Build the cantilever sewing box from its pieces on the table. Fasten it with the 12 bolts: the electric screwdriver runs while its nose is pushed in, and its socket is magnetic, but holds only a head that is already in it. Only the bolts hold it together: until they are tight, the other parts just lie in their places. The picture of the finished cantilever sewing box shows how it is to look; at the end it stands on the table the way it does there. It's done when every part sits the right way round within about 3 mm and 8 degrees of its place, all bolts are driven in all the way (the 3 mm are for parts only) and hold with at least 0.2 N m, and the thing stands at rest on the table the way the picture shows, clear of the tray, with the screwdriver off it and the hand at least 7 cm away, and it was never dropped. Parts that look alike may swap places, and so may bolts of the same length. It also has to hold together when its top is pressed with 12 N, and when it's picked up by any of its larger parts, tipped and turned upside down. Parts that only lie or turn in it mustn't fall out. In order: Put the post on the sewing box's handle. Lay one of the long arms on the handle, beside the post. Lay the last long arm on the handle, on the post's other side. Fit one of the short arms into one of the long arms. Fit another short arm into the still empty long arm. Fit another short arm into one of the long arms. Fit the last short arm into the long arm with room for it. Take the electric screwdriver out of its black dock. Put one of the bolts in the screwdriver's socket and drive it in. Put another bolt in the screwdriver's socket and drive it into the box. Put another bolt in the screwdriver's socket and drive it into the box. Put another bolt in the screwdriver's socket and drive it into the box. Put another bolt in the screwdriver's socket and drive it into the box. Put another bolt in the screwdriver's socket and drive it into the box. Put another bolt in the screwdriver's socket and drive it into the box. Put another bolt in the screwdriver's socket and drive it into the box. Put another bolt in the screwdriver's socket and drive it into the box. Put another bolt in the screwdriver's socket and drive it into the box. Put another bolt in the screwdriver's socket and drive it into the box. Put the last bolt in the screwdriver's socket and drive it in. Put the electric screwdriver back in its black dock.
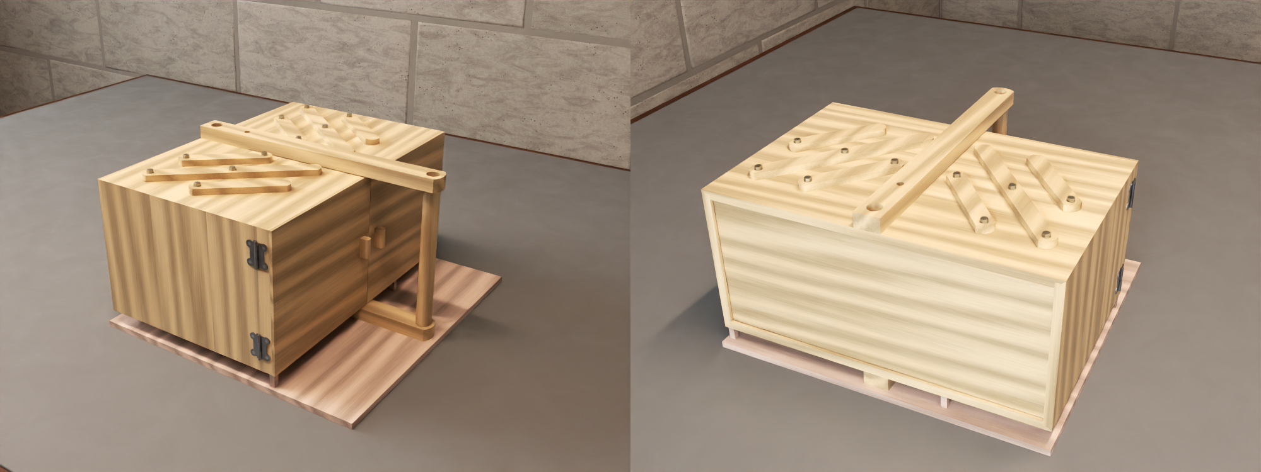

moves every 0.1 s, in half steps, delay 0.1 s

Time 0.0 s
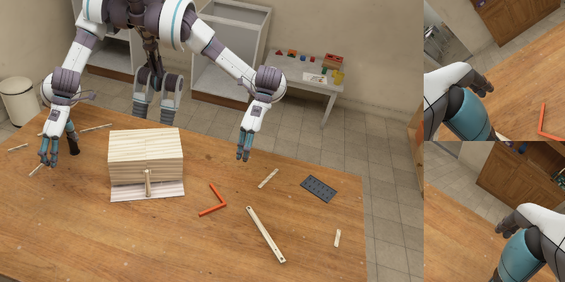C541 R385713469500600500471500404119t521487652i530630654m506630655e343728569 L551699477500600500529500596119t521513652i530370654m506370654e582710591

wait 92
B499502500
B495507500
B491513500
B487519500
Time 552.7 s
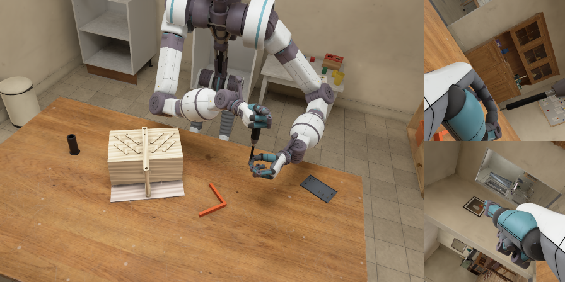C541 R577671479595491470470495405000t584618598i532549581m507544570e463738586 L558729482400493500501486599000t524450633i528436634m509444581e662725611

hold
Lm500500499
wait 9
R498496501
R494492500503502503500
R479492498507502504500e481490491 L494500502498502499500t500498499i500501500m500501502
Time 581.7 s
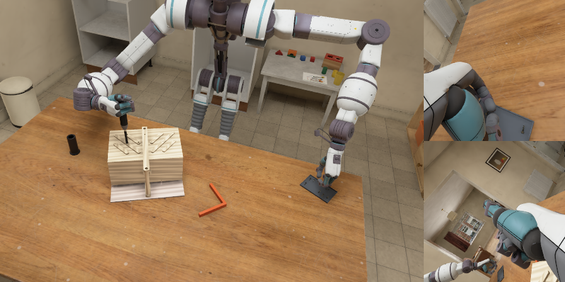C541 R446694526595496531531496405000t584617598i532547579m507544569e392730643 L648768503484597516497483599000t524455633i527429636m508446593e691636599

L559532503480520504500
L557528503483512499500
L542520502489504497500
L528514502491502497500
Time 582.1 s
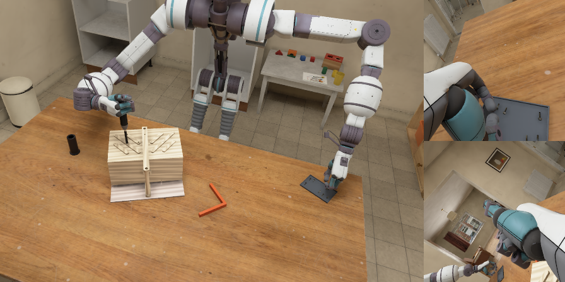C541 R447694526595496531531496405000t584617598i532547579m507544569e392730643 L658774503484598506510495599000t524455633i527429636m508446593e691635598

L528512502493500496500e504512513
Re505506503 L527512500492500494500
L525510501493500496500e508522525
Re509496503 L524498497492500494500
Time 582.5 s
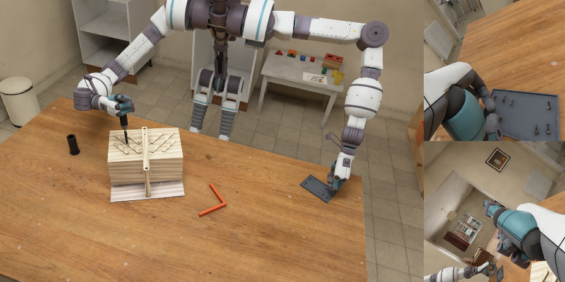C541 R447694526595497531531496405000t584617598i532547579m507544569e391731643 L663776503486599501511500599000t524455633i527429636m508446593e691637600

R499512498 L519512507496500495500e508520525
L518502499494500495500
hold
R501508498
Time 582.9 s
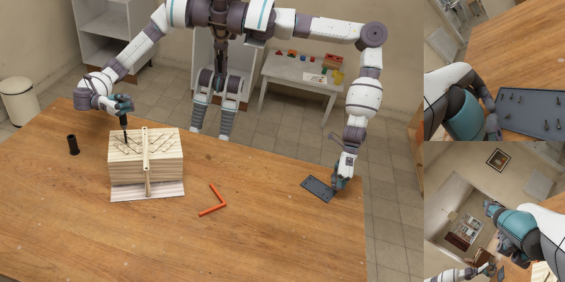C541 R446694526595496531531496405000t584617598i532547579m507544569e392729643 L667777504489599498511504599000t524455633i527429636m508446593e693640605

hold
R499504498
R499502498
hold
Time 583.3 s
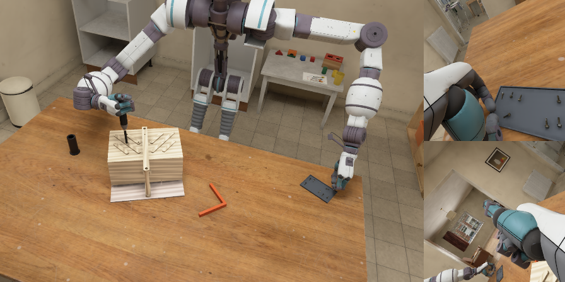C541 R446694526595497531531496405000t584617598i532547579m507544569e391729643 L667777504489599497510504599000t524455633i527429636m508446593e693641605

hold
hold
hold
hold
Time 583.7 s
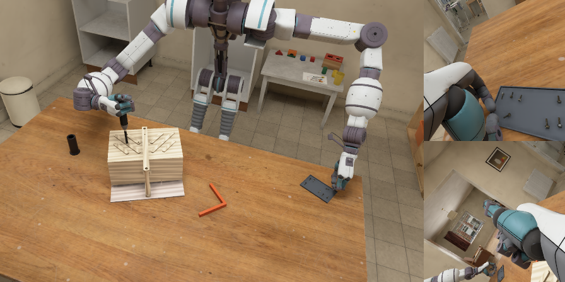C541 R447694526595496532532496405000t584617598i532546578m507544569e392729643 L667777503489599497510504599000t524455633i527429636m508446593e693641605

hold
R499504498
hold
hold
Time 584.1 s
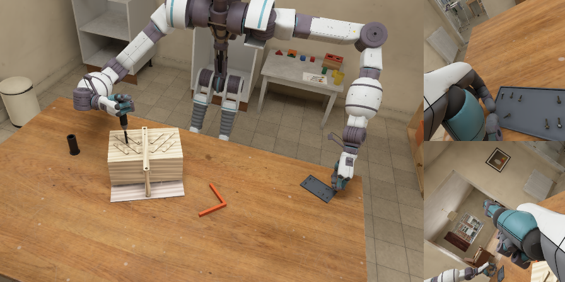C541 R446694526595496531531496405000t584617598i532547578m507544569e392729643 L667777504489599497510504599000t524455633i527429636m508446593e693641605

L498502499
L496504499
L489508499
L484514496
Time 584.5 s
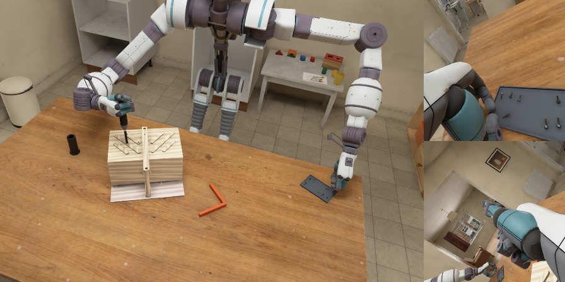C541 R446694526595496531531496405000t584617598i532547578m507544569e392729643 L667777504489599498510504599000t524455633i527429636m508446593e693641605

L479520494
L482522495
L487520498
L494516500
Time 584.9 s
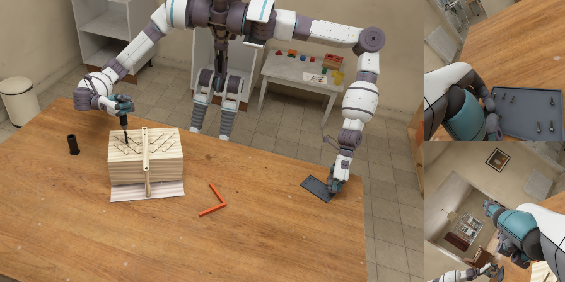C541 R446694526595496531531496405000t584617598i532547578m507544569e392729643 L663781503489599498510504599000t524455633i527429636m508446593e693646606

L498512499
L500510500
L500506500
L499502496
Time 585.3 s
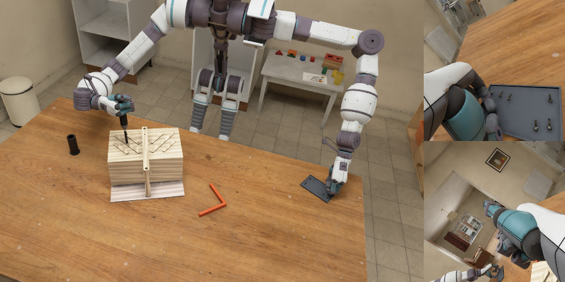C541 R446694526595496531531496405000t584617598i532547578m507544569e392729643 L663784503489599498511504599000t524455633i527429636m508446593e693649606

L498500492
L498500488
L498502488
L498504488
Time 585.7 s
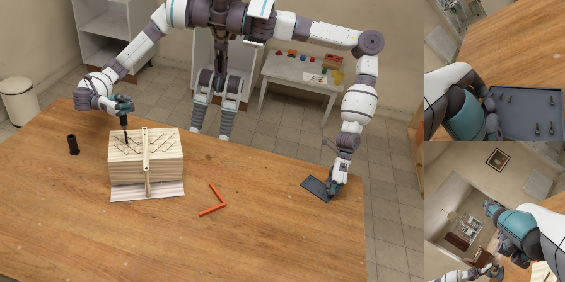C541 R446694526595496531531496405000t584617598i532547578m507544569e392729643 L662784501489599497510504599000t524455633i527429636m508446593e693649604

R500504500 L499504490
L499502490
L500502492
L499500490
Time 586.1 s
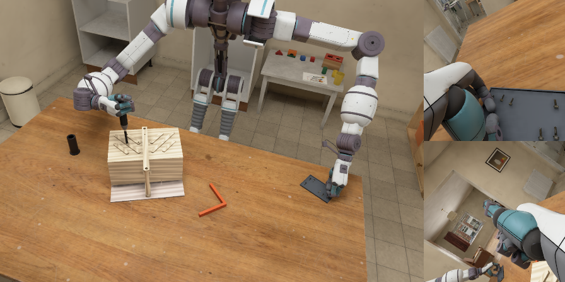C541 R446694526595496531531496405000t584617598i532547578m507544569e392729644 L662785499489599497510504599000t524455633i527429636m508446593e692650602

L500500492
L500496494
L501492498i500501500
L502486499t500499500
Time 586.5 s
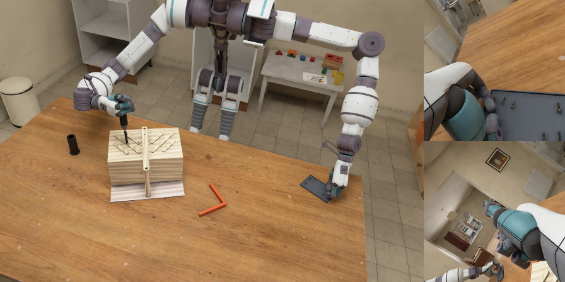C541 R446694526595496531531496405000t584617598i532547578m507544569e392729643 L662784498489599497510504599000t524455633i527429636m508446593e692649601

L507480502
L513478502
L520478504t500499500
L518484503
